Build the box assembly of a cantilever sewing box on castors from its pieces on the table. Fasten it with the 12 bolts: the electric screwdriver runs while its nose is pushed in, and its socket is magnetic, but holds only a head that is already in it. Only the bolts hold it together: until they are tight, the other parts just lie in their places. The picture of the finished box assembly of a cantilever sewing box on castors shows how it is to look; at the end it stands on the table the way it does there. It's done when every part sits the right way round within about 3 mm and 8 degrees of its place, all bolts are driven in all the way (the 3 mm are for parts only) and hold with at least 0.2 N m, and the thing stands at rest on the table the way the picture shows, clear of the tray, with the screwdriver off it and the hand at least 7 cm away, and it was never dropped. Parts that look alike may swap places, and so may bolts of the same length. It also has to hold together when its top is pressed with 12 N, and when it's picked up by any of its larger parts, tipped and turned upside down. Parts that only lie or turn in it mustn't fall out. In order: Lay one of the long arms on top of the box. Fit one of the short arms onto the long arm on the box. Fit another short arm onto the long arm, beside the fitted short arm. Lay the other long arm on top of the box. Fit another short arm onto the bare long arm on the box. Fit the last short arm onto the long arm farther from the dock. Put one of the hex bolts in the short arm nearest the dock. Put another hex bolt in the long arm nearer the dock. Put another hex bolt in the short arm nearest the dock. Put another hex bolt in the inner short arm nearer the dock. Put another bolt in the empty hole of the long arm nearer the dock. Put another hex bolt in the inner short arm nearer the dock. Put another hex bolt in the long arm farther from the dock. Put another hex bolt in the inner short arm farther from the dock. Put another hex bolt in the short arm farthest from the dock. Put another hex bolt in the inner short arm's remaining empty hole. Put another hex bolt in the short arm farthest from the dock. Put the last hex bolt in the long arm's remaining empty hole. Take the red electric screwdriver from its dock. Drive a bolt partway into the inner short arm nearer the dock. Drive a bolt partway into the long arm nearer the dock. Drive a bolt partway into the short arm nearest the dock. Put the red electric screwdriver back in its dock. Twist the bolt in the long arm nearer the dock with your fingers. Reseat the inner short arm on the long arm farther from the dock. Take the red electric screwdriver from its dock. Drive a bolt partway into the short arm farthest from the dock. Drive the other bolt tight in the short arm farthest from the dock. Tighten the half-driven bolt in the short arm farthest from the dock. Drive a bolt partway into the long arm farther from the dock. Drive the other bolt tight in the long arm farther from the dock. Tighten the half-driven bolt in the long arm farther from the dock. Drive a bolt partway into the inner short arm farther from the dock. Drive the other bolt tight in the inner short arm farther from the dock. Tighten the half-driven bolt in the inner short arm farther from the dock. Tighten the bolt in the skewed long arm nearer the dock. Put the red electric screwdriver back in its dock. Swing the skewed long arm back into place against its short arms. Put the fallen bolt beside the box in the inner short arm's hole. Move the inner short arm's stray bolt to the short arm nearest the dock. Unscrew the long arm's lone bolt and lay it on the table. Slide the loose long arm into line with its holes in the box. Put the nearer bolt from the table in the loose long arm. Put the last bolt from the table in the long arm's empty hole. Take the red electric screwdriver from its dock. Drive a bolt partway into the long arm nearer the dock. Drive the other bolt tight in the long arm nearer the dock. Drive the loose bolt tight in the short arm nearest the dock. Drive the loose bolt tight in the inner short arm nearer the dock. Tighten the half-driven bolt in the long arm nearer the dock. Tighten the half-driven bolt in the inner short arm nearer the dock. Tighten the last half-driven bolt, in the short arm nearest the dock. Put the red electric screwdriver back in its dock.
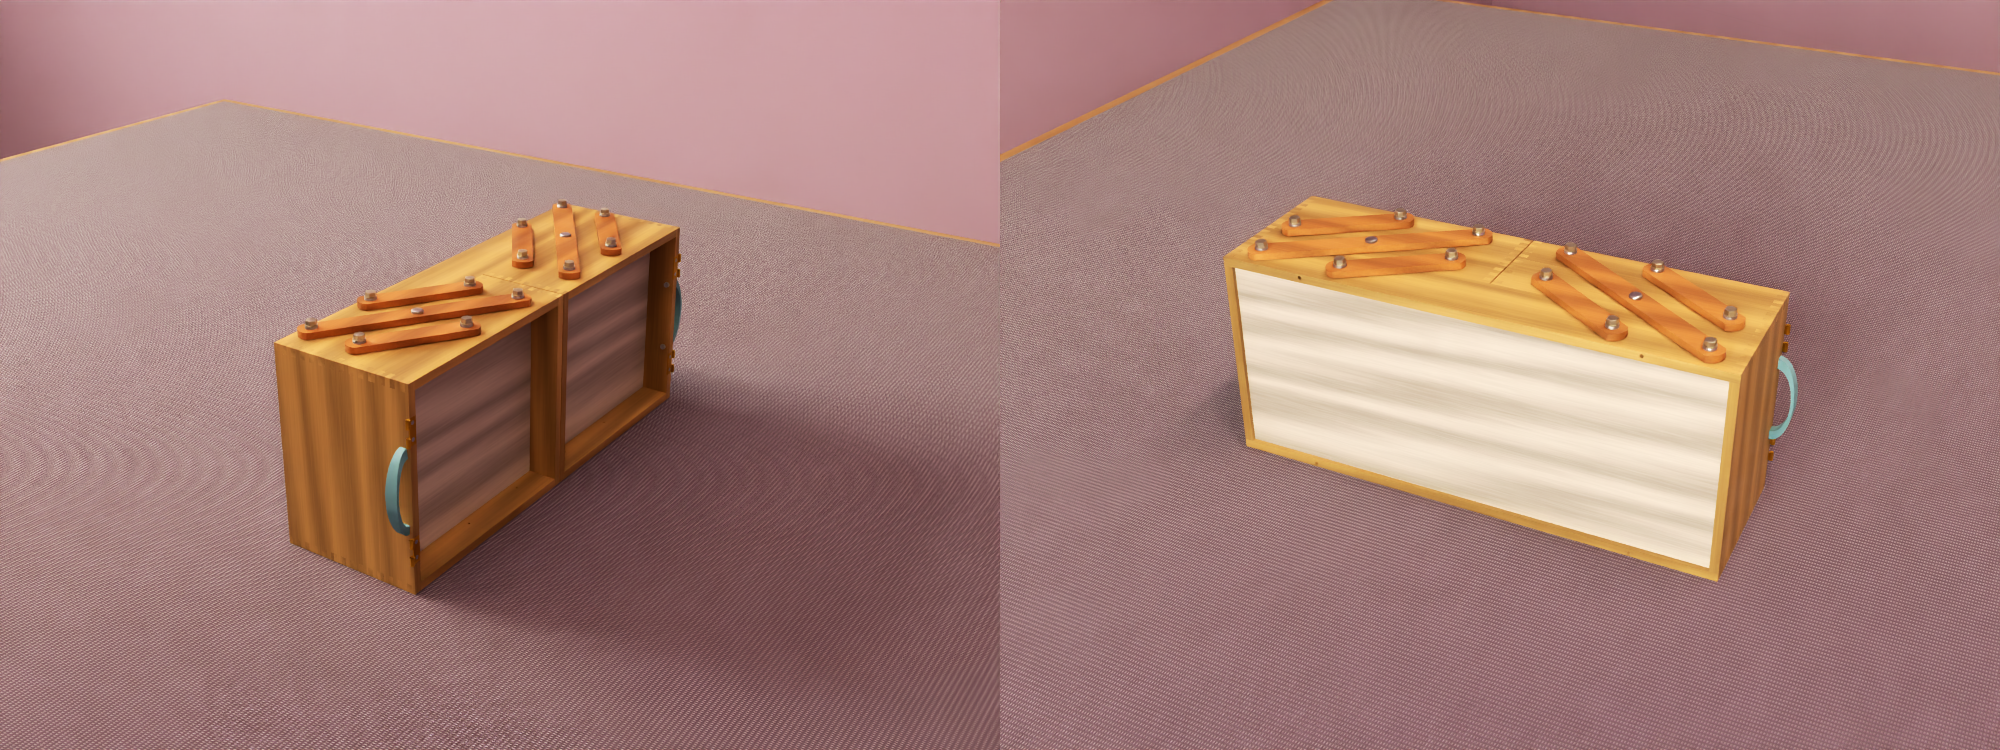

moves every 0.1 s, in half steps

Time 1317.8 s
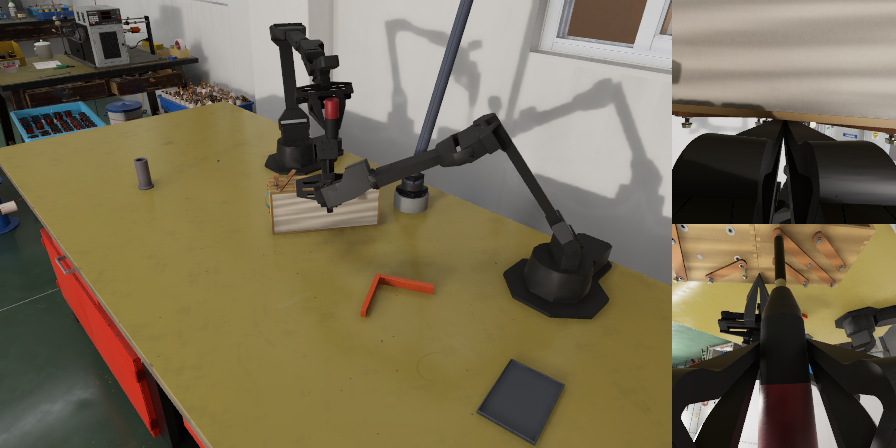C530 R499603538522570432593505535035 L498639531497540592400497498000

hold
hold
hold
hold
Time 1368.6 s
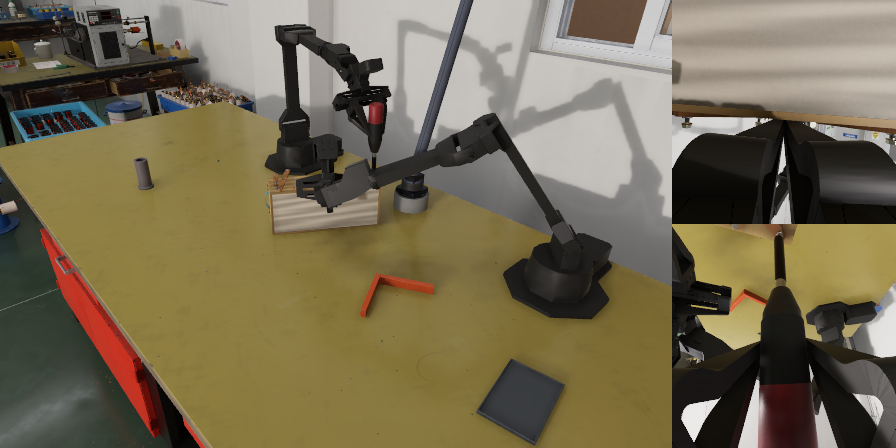C530 R526602527534569436586504551035 L498639531497540592400497498000

hold
R499478497
R492474499495502498500
R491476496
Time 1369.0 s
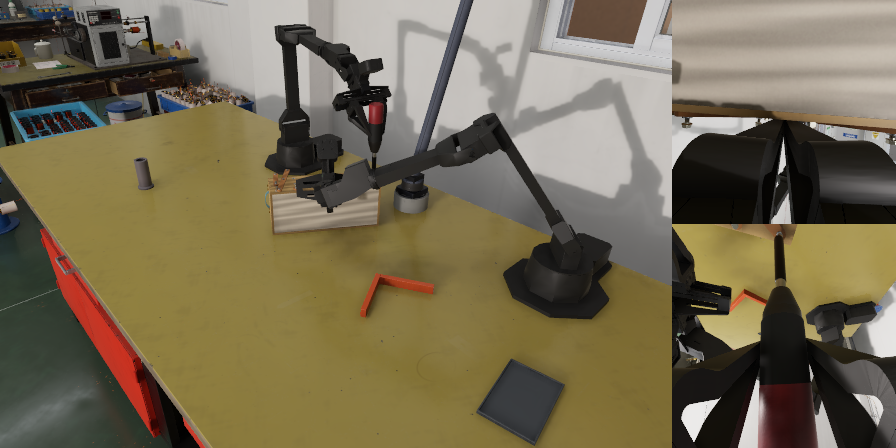C530 R526602527534569436586504551035 L498639531497540592400497498000

R491480491
hold
R491482491
R494480493
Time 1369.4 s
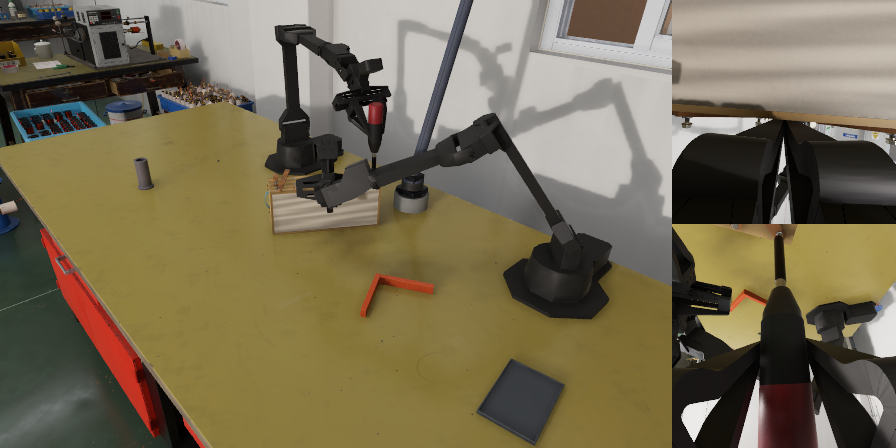C530 R526602527534569436586504551035 L498639531497540592400497498000

R499480497495500498500
R503480499
hold
hold
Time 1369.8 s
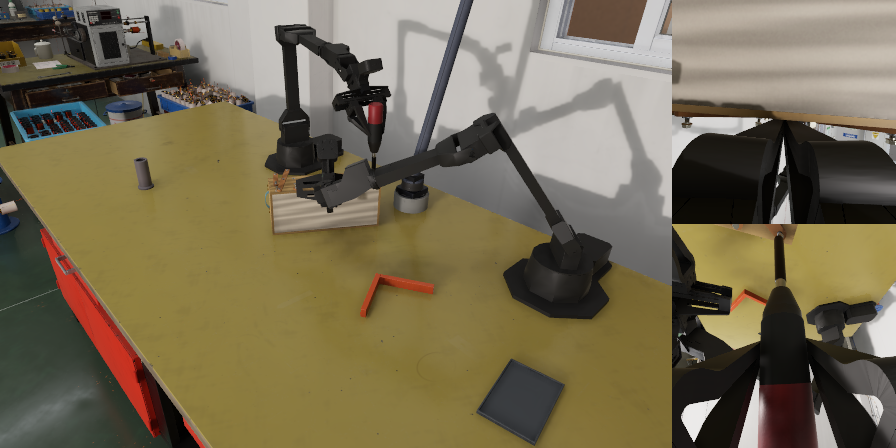C530 R526602527534569436586504551035 L498639531497540592400497498000

hold
R501482498
R496482494
R494482493495502498500
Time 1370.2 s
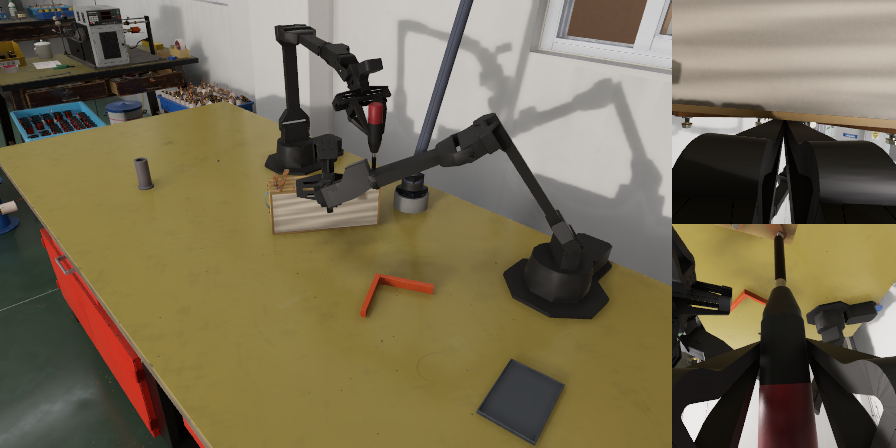C530 R526602527534569436586504551035 L498639531497540592400497498000

hold
R494482493
R496482494
R498482495
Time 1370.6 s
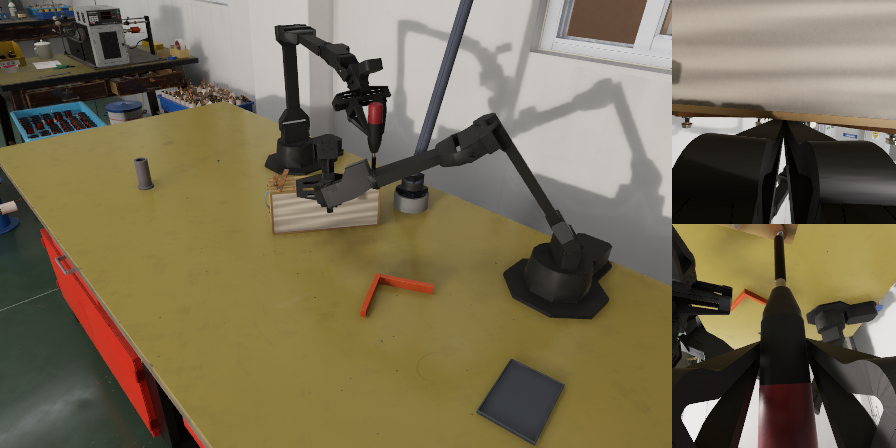C530 R526602527534568436586504551035 L498639531497540592400497498000

hold
hold
hold
hold
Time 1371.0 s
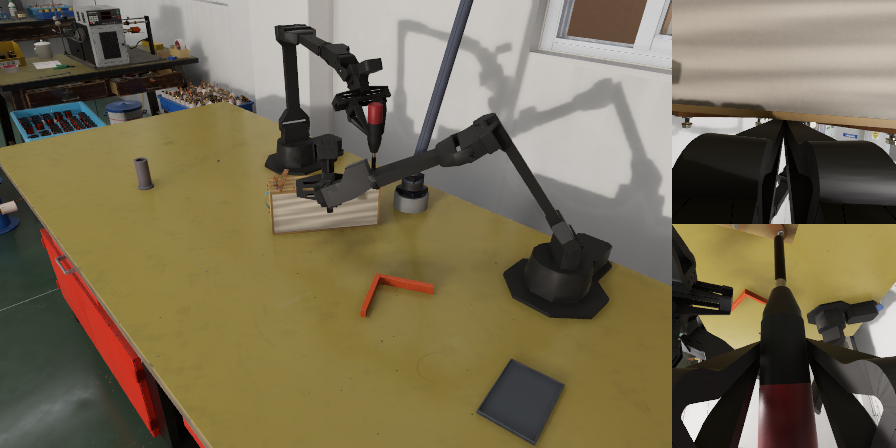C530 R526602527534568436586504550035 L498639531497540592400497498000

hold
hold
hold
hold
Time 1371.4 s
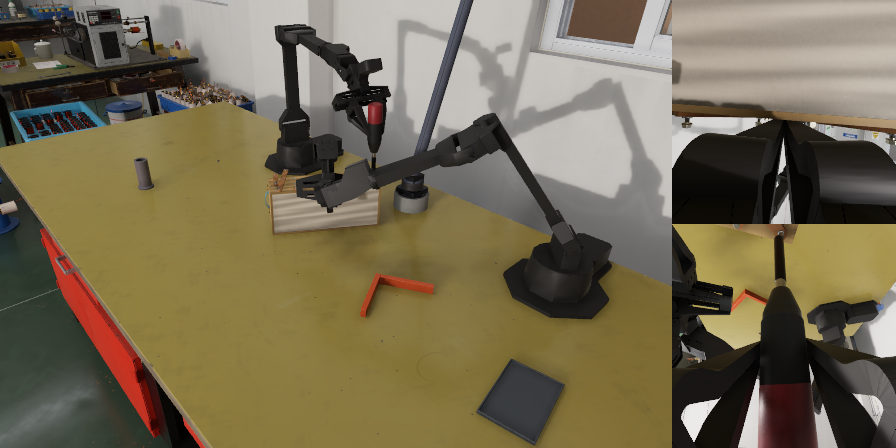C530 R526602527534568435586504550035 L498639531497540592400497498000

hold
R496480498
R495474502
R496472505493500497500
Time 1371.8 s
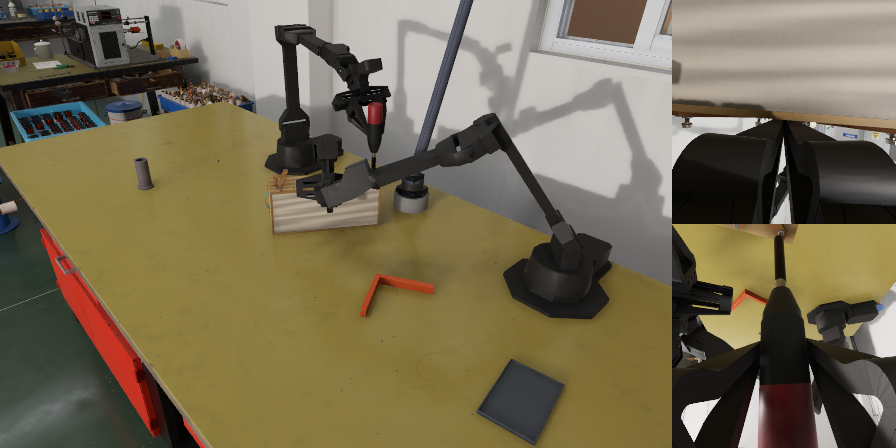C530 R526602527534568435586504550035 L498639531497540592400497498000

R499472508
R503474508
R506478505495498498500
R508482501
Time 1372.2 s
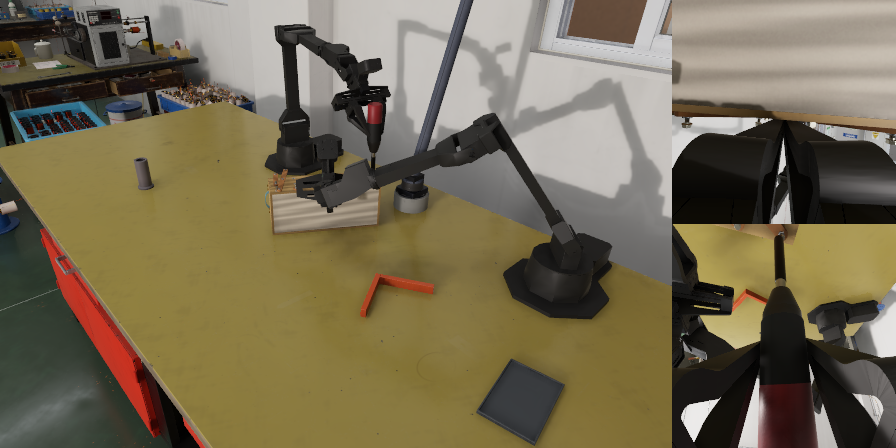C530 R525602527534568435587505550035 L498639531497540592400497498000

R508482501
R505478502
R498474504495500496500
R494472504
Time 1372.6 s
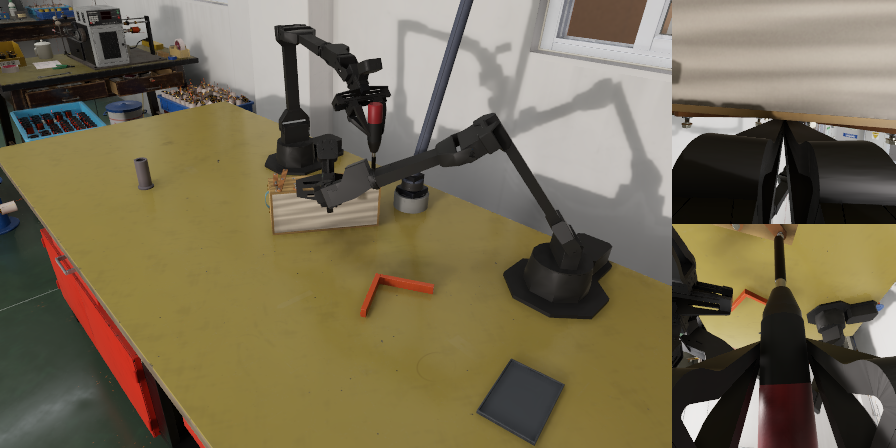C530 R526602527534568435586504550035 L498639531497540592400497498000

R492472503
R492472499493502497500
R492472492
R494470489
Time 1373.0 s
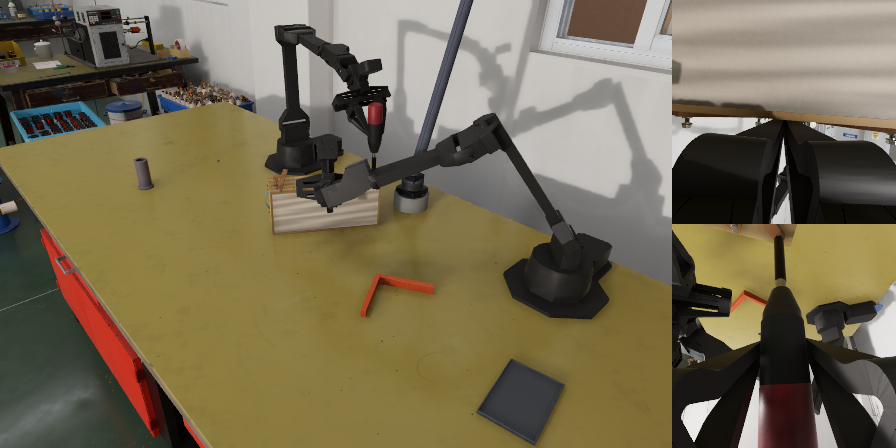C530 R526602528535568436586503550035 L498639531497540592400497498000

R495470487
R497470488
R502470490492500499500
R503470493
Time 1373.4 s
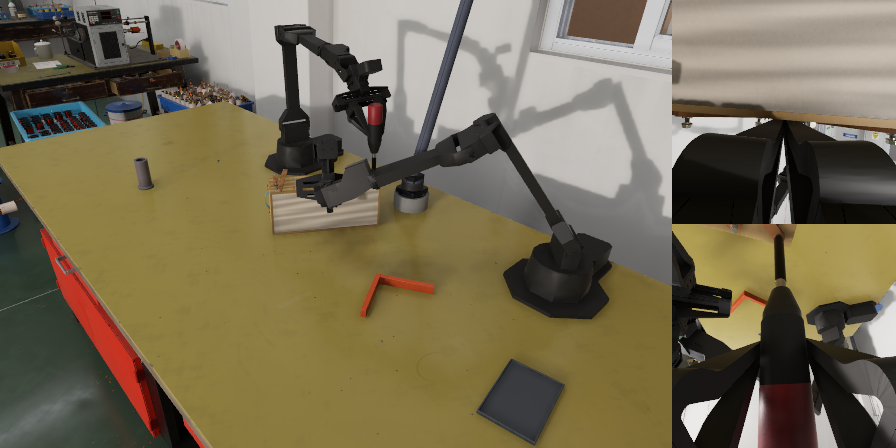C530 R526603527534569436586504550035 L498639531497540592400497498000

R505468494
R504468495493498497500
R502468501
R499466502
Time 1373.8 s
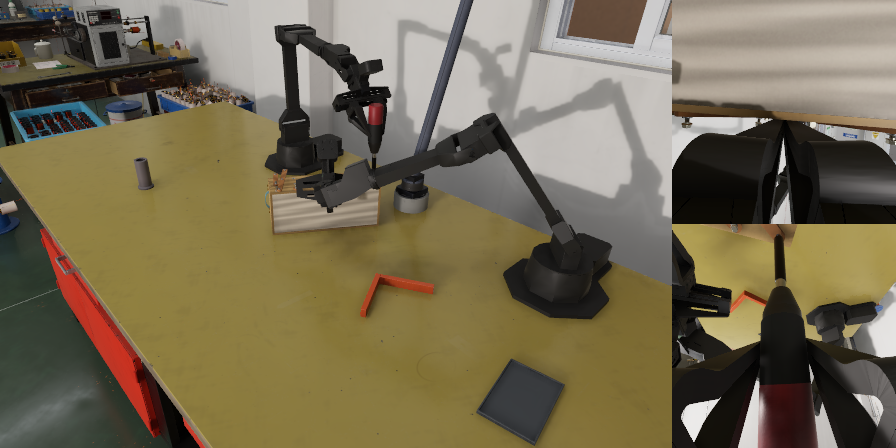C530 R526603528534569436586504551035 L498639531497540592400497498000

R493466501493502497500
R490468498
R492474494
R494476493
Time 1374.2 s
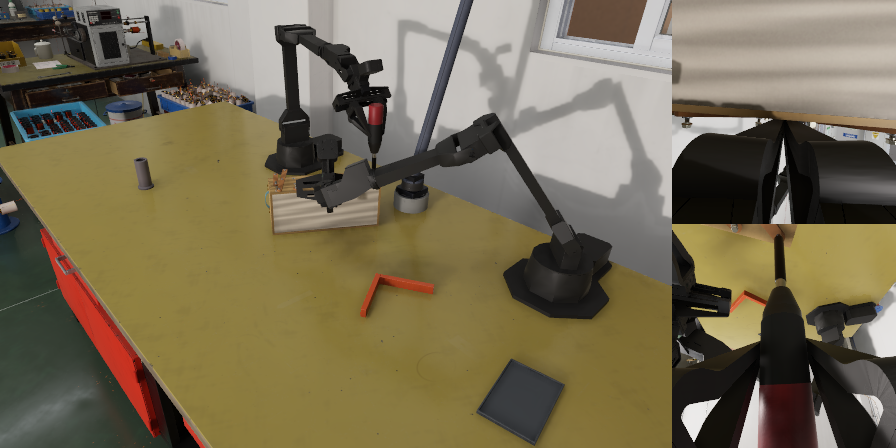C530 R526603528534569436586504551035 L498639531497540592400497498000

hold
R494476493495502498500
hold
hold
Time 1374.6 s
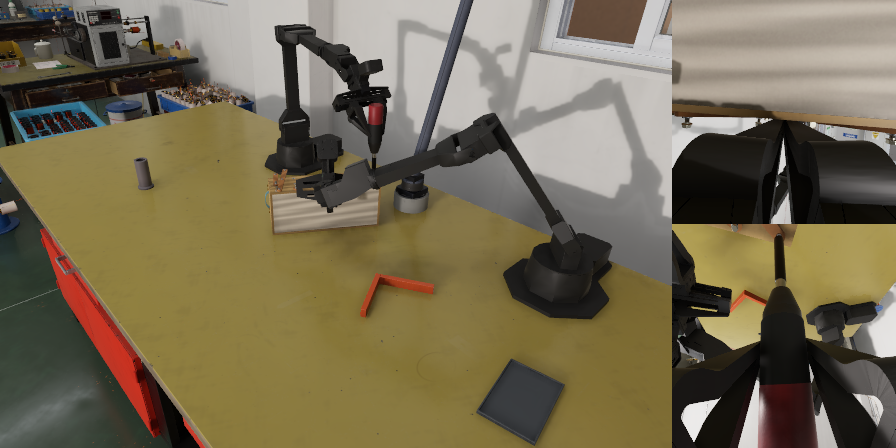C530 R526603527534569436586504551035 L498639531497540592400497498000

hold
hold
hold
hold
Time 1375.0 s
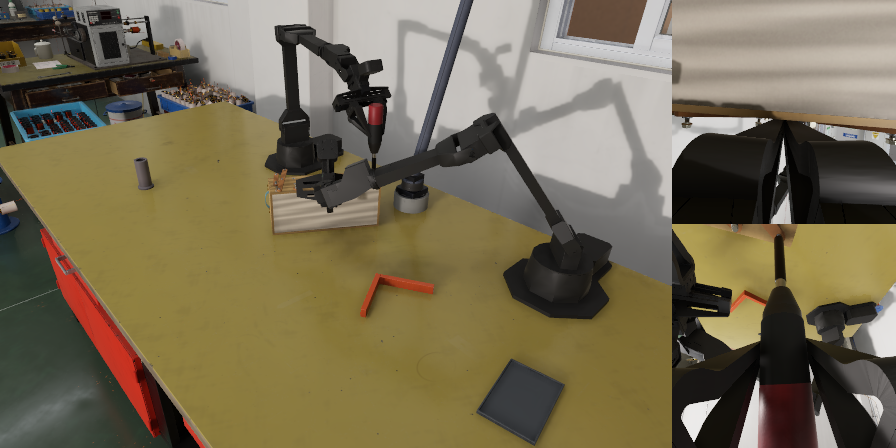C530 R526603527534569436586504551035 L498639531497540592400497498000

hold
hold
hold
hold
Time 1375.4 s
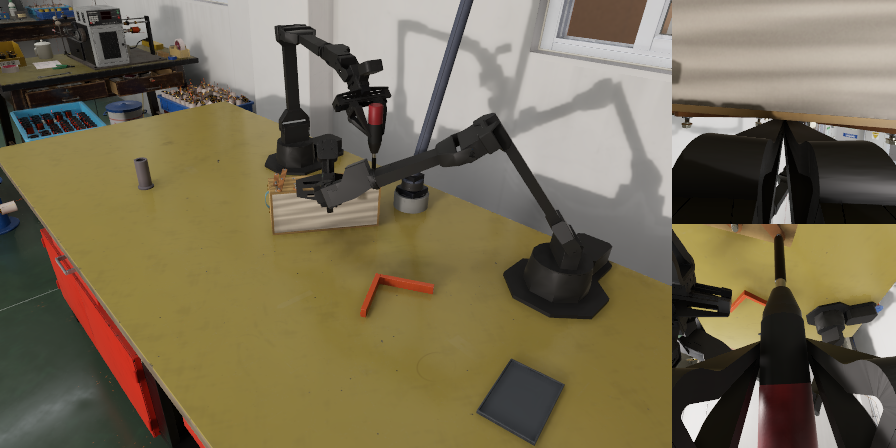C530 R526603527534569436586504551035 L498639531497540592400497498000

hold
hold
hold
hold
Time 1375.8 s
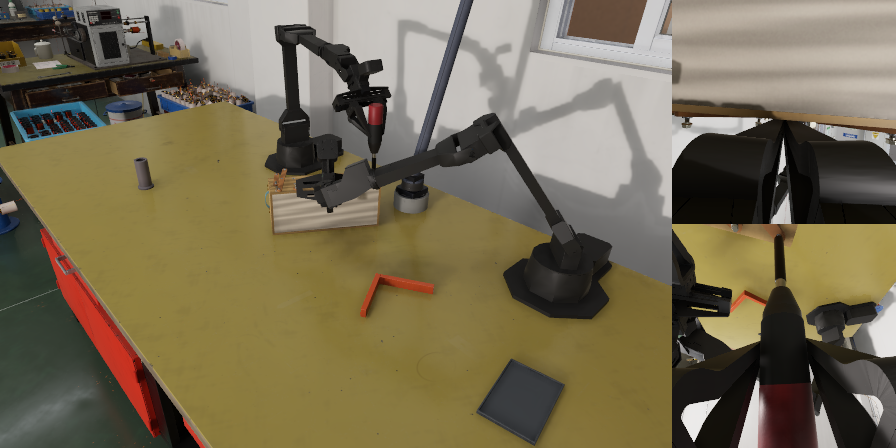C530 R526603527534569436586504551035 L498639531497540592400497498000

hold
hold
hold
hold
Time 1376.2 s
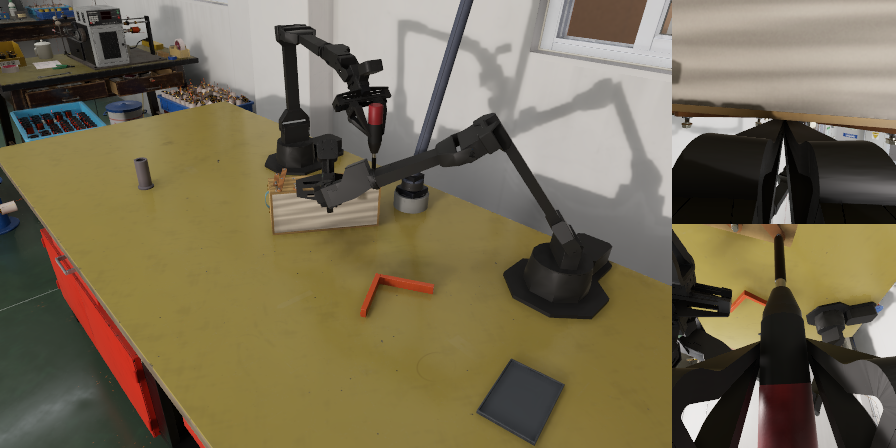C530 R526603527534569436586504551035 L498639531497540592400497498000

hold
hold
hold
hold
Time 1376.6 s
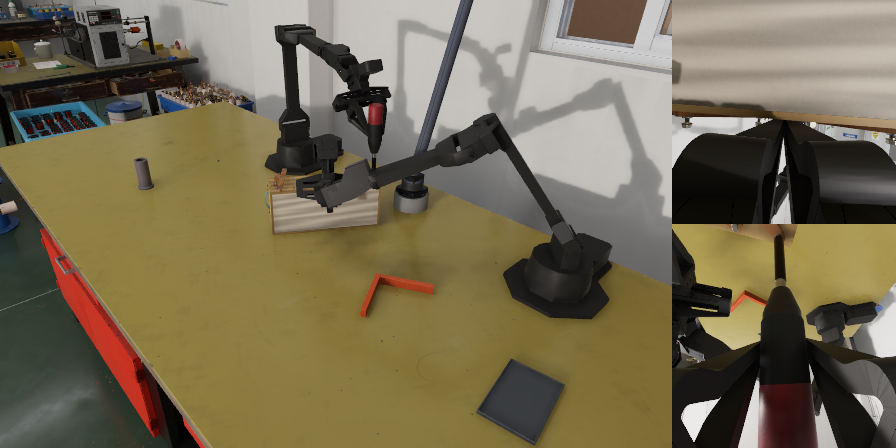C530 R526603527534569436586504551035 L498639531497540592400497498000

hold
hold
hold
hold
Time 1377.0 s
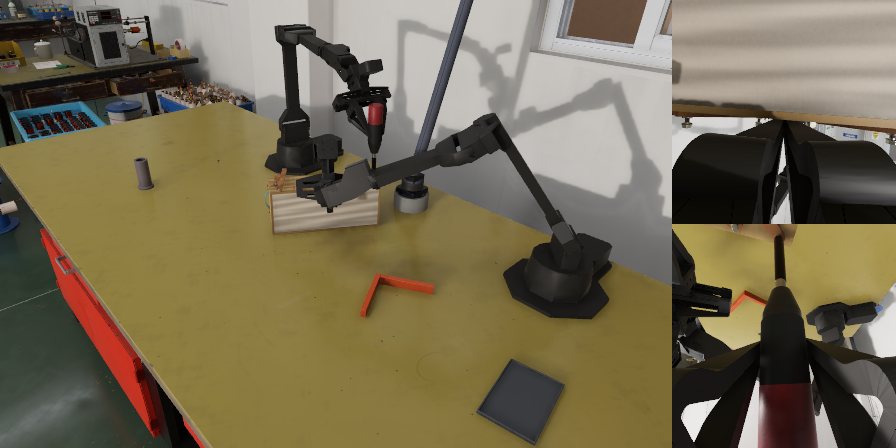C530 R526603527534569436586504551035 L498639531497540592400497498000

hold
hold
hold
hold
